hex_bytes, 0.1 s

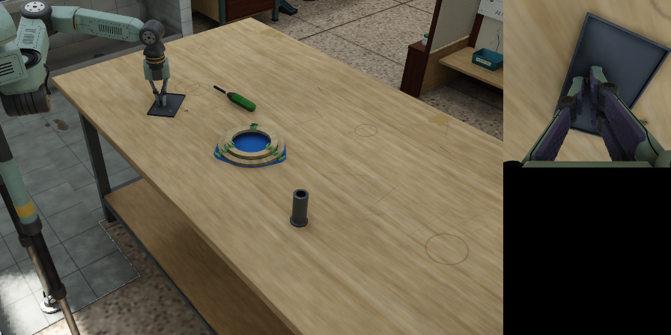R -320 907 1526, 0 100 0, 98 0 18, 6. Base. Camera 927, 0 62 78, 100 0 0

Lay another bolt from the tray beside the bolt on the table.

8068017ED7FF80080FFF0800800800
